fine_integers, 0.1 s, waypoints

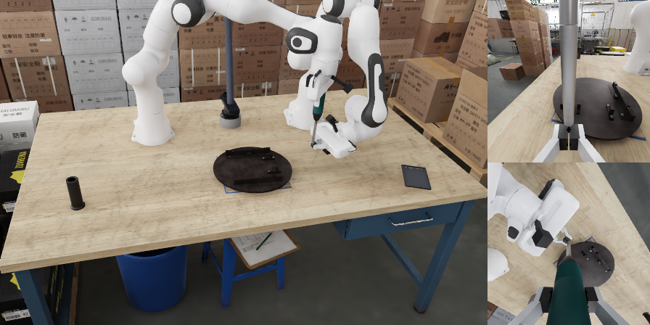R 465 207 324, 1 1 -100, 74 -67 0, 36. L 463 216 136, 14 -98 -14, -99 -14 0, 2. Camera 1710 -426 961, -80 23 -56, 26 97 4
46468,20662,32378,-28663,-12796,-187,3580,46300,21616,13597,14196,-12347,12336,169

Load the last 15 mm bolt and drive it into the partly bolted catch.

46378,20589,32949,-28739,-12590,-194,2663,46317,21644,13639,14181,-12395,12359,0
